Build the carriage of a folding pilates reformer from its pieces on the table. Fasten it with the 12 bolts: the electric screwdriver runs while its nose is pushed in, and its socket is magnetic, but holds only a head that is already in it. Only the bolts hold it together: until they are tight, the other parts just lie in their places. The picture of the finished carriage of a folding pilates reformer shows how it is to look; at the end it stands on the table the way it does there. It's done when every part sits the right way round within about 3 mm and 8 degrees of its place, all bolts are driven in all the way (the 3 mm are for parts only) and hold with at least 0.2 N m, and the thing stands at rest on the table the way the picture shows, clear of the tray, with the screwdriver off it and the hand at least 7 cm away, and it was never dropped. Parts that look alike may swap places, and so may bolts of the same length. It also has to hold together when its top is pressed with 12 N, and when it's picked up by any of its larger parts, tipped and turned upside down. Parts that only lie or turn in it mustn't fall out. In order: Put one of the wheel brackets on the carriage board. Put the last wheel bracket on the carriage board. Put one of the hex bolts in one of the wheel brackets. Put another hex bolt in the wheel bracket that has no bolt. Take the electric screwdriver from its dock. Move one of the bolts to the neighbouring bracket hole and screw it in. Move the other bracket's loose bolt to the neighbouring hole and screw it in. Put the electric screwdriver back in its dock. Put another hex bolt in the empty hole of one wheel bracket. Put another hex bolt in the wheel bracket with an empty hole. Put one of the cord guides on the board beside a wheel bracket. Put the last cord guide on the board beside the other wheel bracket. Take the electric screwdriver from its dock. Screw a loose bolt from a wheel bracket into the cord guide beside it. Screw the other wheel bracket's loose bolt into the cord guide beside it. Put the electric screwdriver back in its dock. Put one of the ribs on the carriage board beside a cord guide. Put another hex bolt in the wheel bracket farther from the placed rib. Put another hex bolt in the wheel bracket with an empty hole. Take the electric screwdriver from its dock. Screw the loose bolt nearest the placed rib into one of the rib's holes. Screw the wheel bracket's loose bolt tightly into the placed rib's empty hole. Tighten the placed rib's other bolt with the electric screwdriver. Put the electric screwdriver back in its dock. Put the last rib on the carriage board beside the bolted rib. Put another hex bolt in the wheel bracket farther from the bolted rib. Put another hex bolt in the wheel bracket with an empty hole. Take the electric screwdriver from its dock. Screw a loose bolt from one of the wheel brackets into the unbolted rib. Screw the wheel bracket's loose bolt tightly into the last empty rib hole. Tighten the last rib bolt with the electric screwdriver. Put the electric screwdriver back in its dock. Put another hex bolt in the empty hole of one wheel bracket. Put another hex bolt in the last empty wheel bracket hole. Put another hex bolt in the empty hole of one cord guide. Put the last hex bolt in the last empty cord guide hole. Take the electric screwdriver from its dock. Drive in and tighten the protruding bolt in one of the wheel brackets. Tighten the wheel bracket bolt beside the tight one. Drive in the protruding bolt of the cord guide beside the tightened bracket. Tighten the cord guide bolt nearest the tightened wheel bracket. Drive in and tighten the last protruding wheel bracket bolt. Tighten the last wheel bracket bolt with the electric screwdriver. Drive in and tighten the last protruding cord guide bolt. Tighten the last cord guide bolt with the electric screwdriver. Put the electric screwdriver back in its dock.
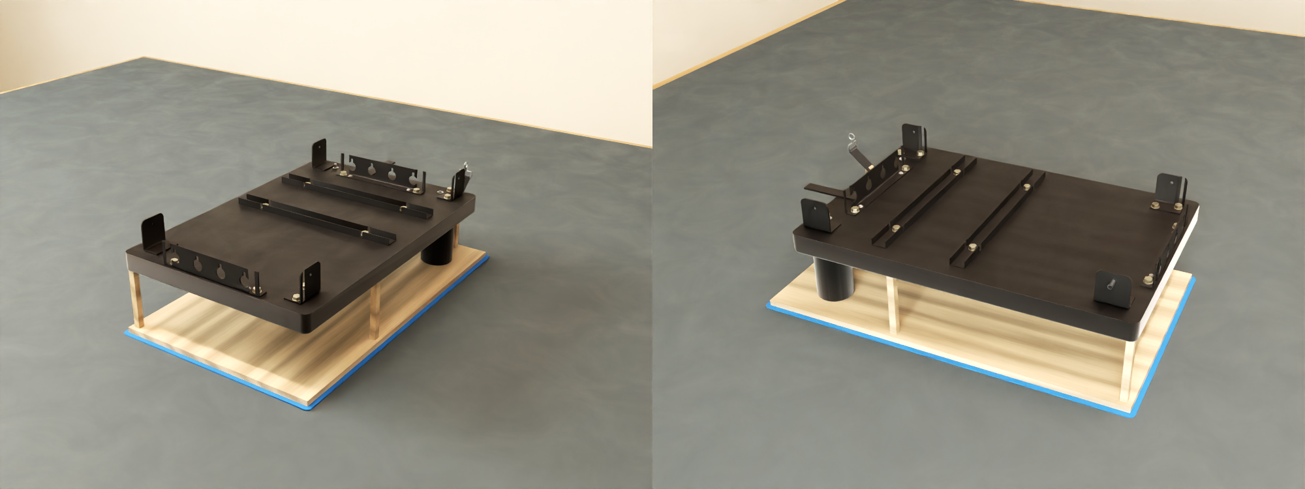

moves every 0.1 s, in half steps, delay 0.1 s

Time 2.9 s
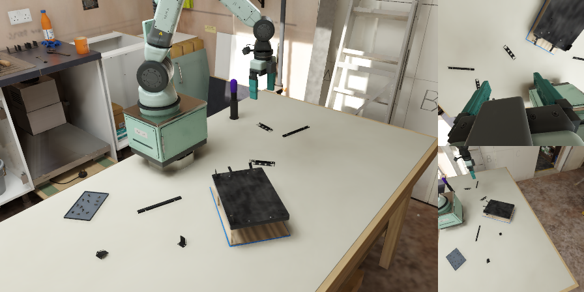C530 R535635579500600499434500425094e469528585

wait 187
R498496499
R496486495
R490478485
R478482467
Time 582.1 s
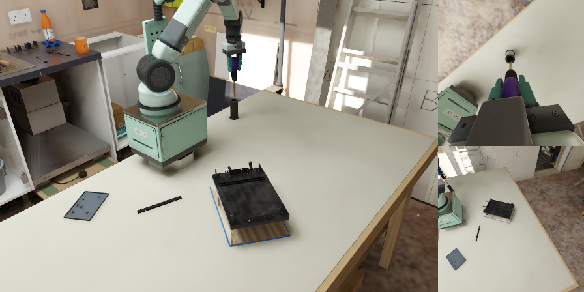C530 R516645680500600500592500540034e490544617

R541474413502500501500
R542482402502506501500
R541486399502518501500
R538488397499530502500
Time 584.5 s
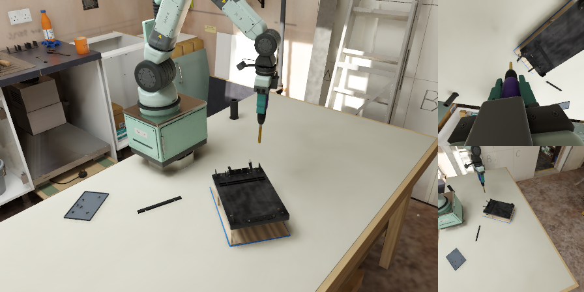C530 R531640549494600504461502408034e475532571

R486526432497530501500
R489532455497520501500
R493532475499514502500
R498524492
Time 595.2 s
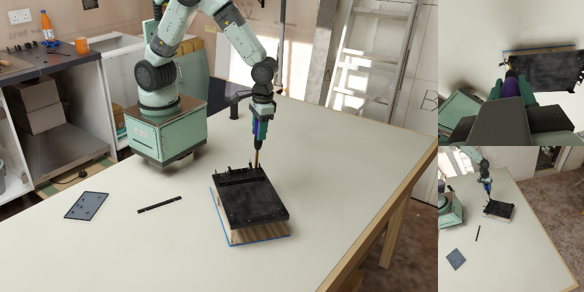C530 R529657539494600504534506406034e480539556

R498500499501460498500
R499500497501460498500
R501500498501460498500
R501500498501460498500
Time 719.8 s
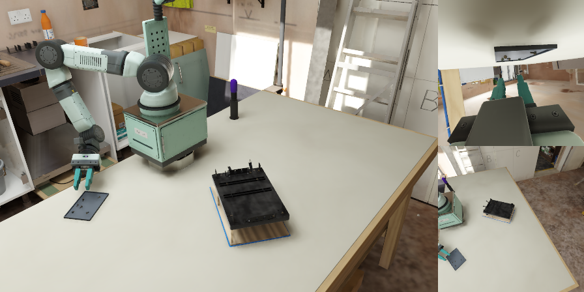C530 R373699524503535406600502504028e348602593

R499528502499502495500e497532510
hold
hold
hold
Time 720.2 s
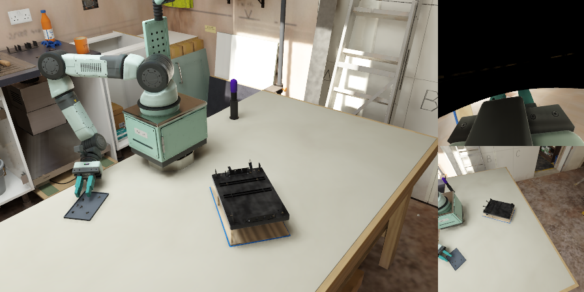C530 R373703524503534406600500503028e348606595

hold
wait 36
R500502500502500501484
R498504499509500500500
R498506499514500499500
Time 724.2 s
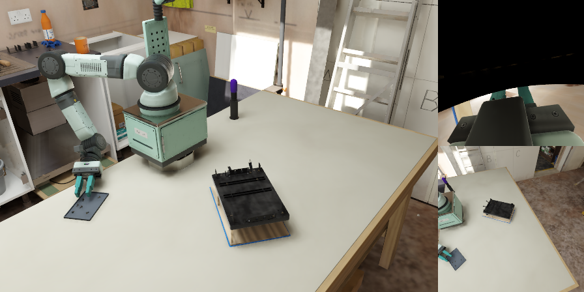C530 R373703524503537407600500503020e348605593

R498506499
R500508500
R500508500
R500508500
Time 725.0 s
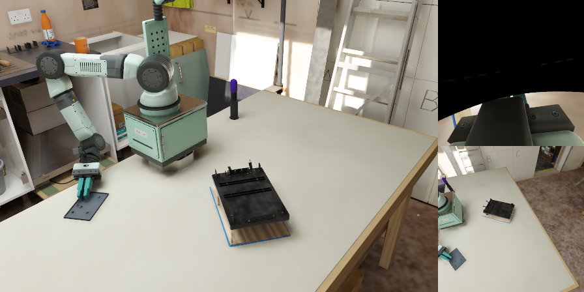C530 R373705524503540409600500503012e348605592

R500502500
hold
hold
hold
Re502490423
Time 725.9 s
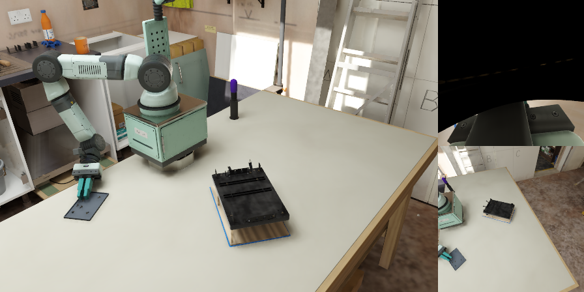C530 R373706524503540409600500503012e348604582

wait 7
R500500500500500500488
hold
hold
hold
hold
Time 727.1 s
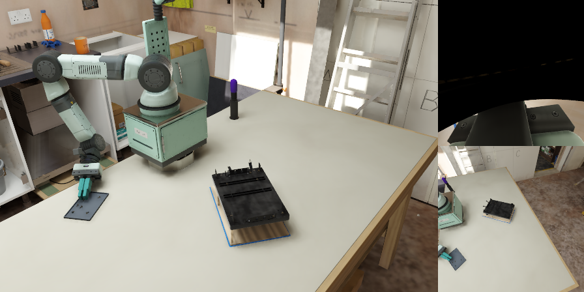C530 R373706524503540409600500503006e348604582

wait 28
R501490498501500503500
R501470498500498504500
R507452483500494509500
R514446460499488518500
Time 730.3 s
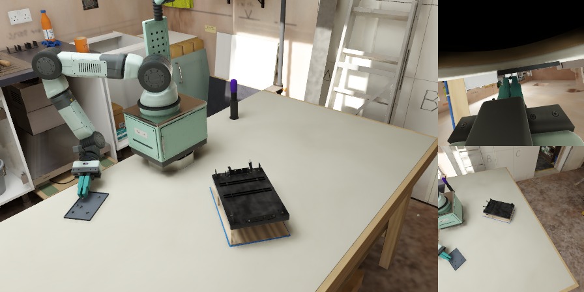C530 R373700522503540409600503505006e349598581

R527446432499480527500
R540454414498472531500e522452430
R551462407496468535500
R559468405494462535500
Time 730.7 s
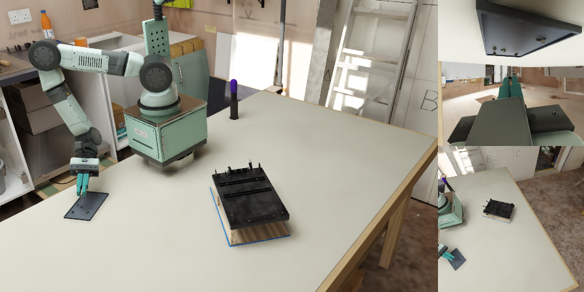C530 R383690504513540409593528525006e353588566

R565474410489458535500
R571476412486456536500e532486424
R581476415481454537500
R584476421478454538500
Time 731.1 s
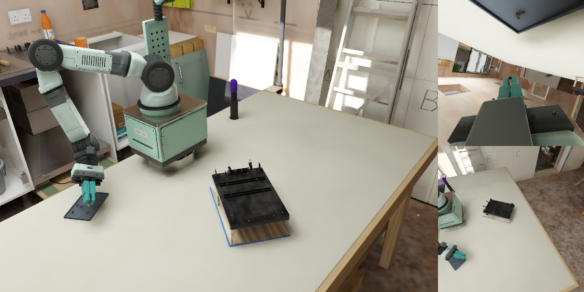C530 R396685488529536412573551545006e361585550

R590478427472454541500e538500429
R592480431468456544500
R597480435468454548500
R599482444473454551500e561482433
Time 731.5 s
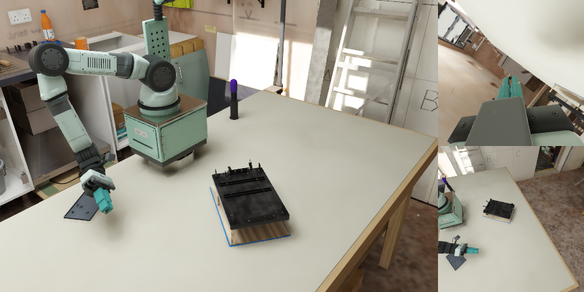C530 R416681473547530417536579549006e370585535

R606486448478450554500
R606490455484448556500
R610490461490442559500
R607492469492440558500e607438457
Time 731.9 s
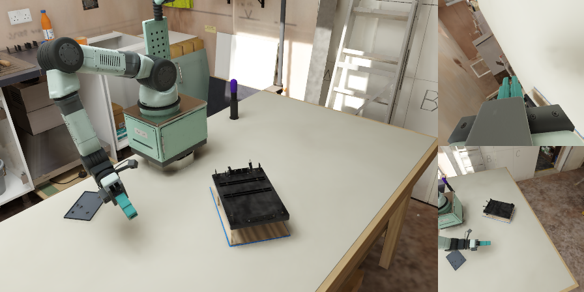C530 R438679464562542434483590541006e389576521

R611492476494436559500
R612492481494432559500
R611492487493428556500
R610492493494424554500
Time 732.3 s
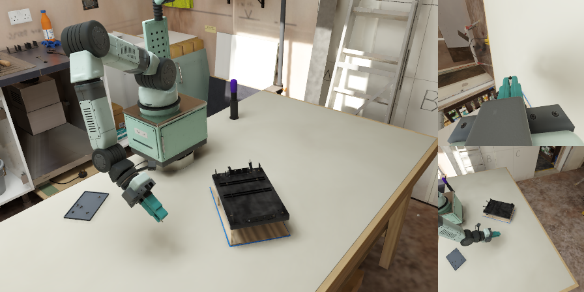C530 R462677460565566463434573514006e413565515

R602494498495426550500
R602492503494424547500
R602494507490424545500
R606494508486424545500
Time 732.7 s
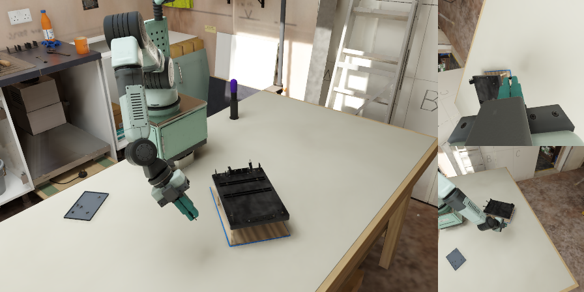C530 R486675460548588493418542462006e444560514

R605496509481428542500
R607494515477430540500
R603494517476434537500
R607494522480434535500
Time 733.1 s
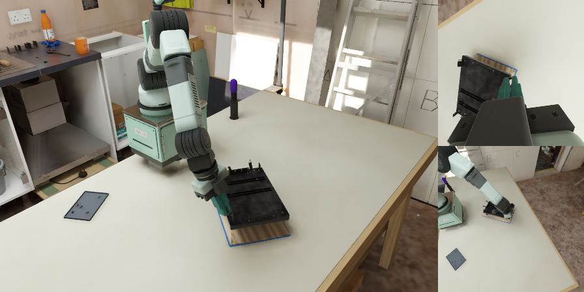C530 R505674463527596497436515425006e470561520

R602498526485440531500
R600502531489446524500
R591510531492454518500
R576516527496464511500
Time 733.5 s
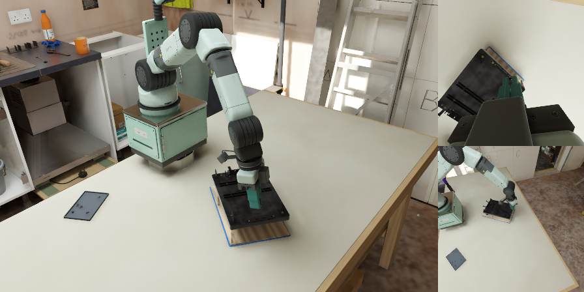C530 R525674469510599495469498405006e488566528

R554524522498474508500
R530532512498484503500
R515528506498490499500
R504514500
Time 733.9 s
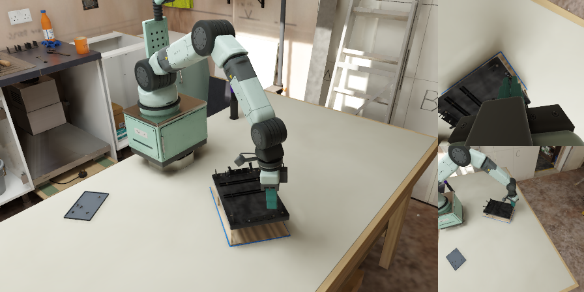C530 R533680472508600495483496401006e494571529

R500502500
R500500500
hold
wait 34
R501500505
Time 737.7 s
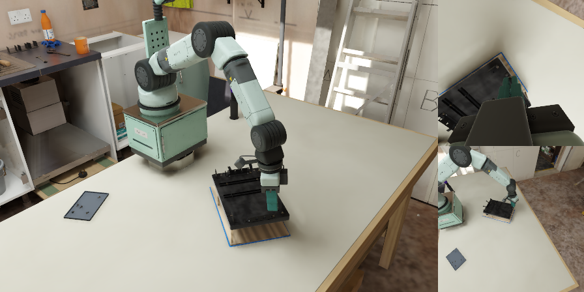C530 R533680472508600495483496402006e494571528

R503502515
R506504529
R509506540502500501500
R510510543
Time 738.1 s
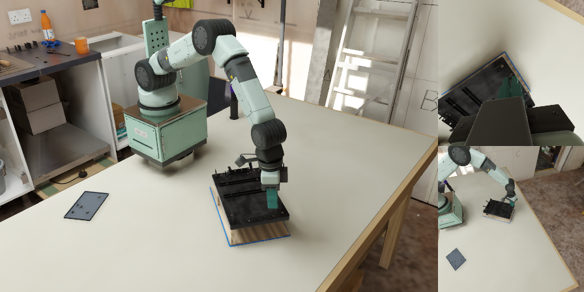C530 R535681479508600495483497402006e495569531

R509524533
R508532518
R508532509
R505524503
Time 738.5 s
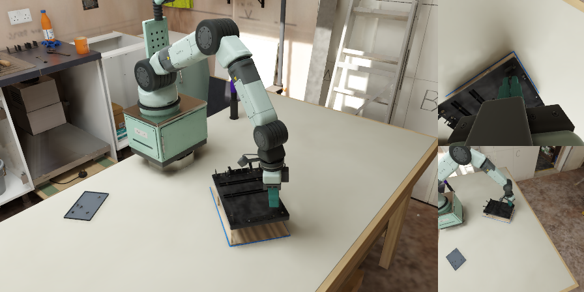C530 R536687482508600496483497401006e497571532

R503514499
R501508498
R498504499
R498504499
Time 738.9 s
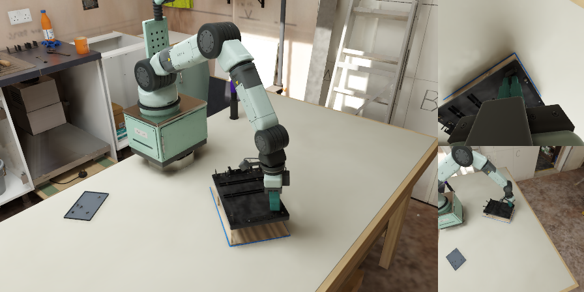C530 R537689482508600495483497401006e498573531

hold
R500502500
hold
hold
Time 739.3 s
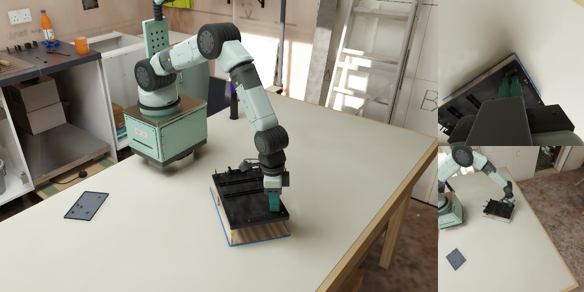C530 R537689482508600495483497401006e498573531

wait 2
Re488498489
hold
R500500500
hold
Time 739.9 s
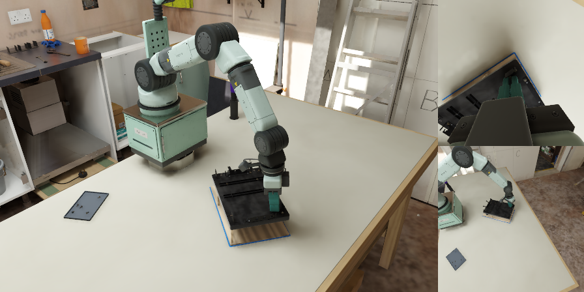C530 R536689482508600495483497401006e496573530

hold
hold
hold
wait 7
R502502501
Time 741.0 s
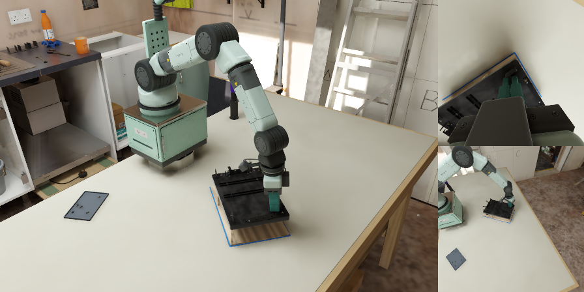C530 R536689482508600495483497401006e496573530

R502504501
R502506501
R500504500
hold
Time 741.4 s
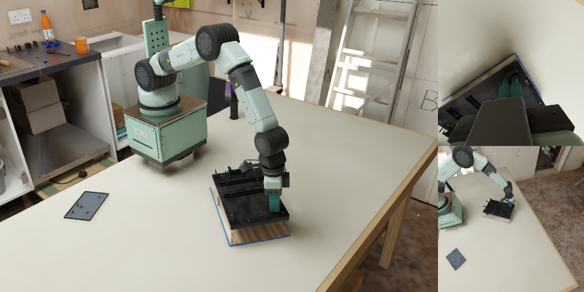C530 R537690482508600495483497401006e496573529

hold
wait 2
Re496500495
hold
hold
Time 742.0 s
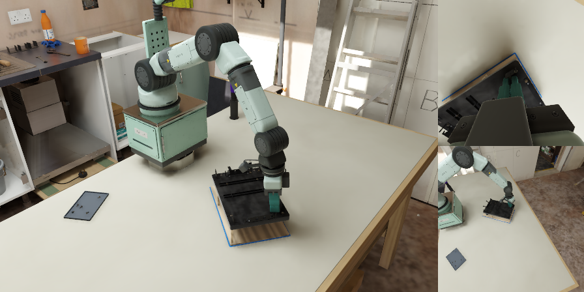C530 R537690482508600495483497402006e496573529

hold
hold
R500502500500500500514
R500502500500500500506
hold
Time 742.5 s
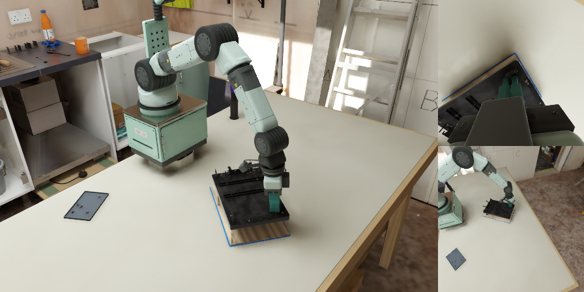C530 R537690482508600495483497402006e496573529

hold
hold
hold
R500498500
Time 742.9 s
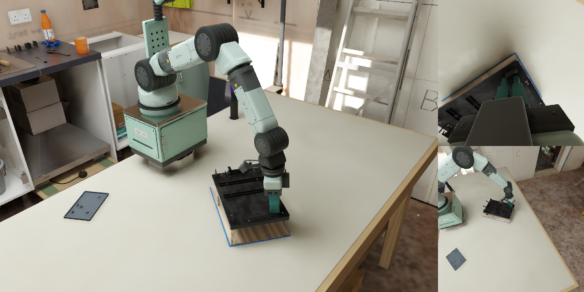C530 R537690482508600495483497402012e496573529

R500496500
R500492500
R500488500
R497482501
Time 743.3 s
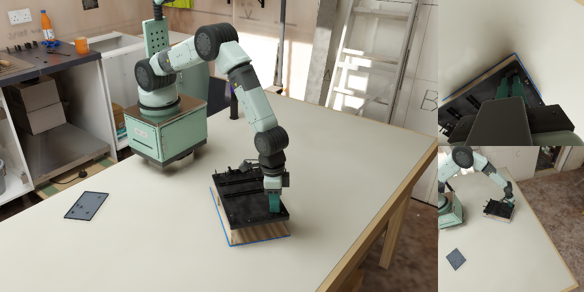C530 R537689482508600495483497402012e496572529

R496478500
R496476500500500500518
R497480501
R500488500
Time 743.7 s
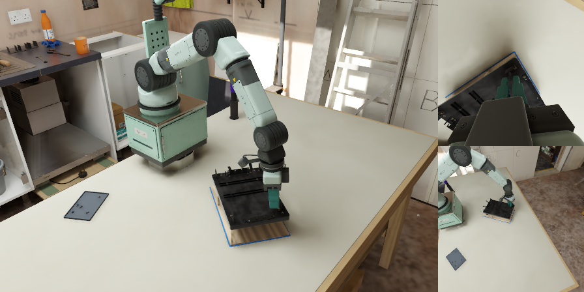C530 R536685482508600495483497402020e494569530

R500494500
hold
hold
hold
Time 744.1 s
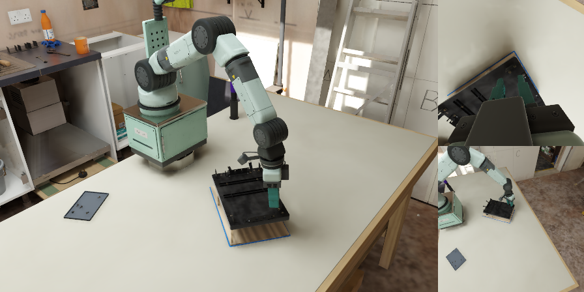C530 R536683482508600495483497402030e494569531

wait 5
Re486500488
hold
hold
hold
hold
